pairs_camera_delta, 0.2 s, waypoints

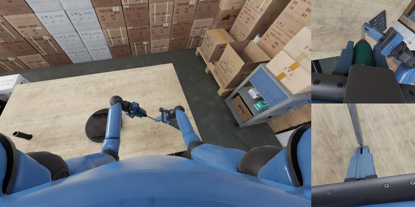R 11 134 963, -69 37 62, -2 -87 50, 2. L -96 75 859, 62 38 69, 72 -62 -31, 37. Base. Camera 993, 0 -50 -87

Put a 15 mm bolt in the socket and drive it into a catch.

R: position x=+0 y=+0 z=+0 grip=-2 | L: position x=+2 y=+2 z=+2 rotation rx=+2.5 ry=+1.2 rz=+2.2 grip=-10 | base forward=+0 left=+0 turn_left=+0.0
